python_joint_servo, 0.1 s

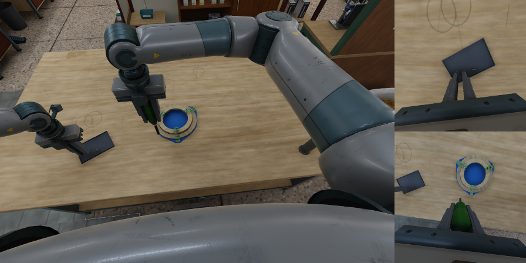R joints 84 3 -86 106 -96 95 -78, 467 109 229, 2 1 -100, 0 -100 -1, 34. L joints 83 70 -117 112 -107 60 56, 462 445 35, 0 1 -100, 15 -99 -1, 13. Torso joints 753. Camera 122 -4 702, 50 -6 -86, -11 -99 0
right.servo_j([1.458, 0.052, -1.502, 1.843, -1.682, 1.659, -1.361])
right.gripper.move(0.034)
left.servo_j([1.445, 1.218, -2.040, 1.958, -1.868, 1.053, 0.985])
left.gripper.move(0.013)
torso.move(0.753)

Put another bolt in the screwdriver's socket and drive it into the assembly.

right.servo_j([1.455, 0.052, -1.506, 1.843, -1.687, 1.657, -1.361])
right.gripper.move(0.024)
left.servo_j([1.424, 1.222, -2.023, 1.956, -1.870, 1.054, 1.285])
torso.move(0.757)
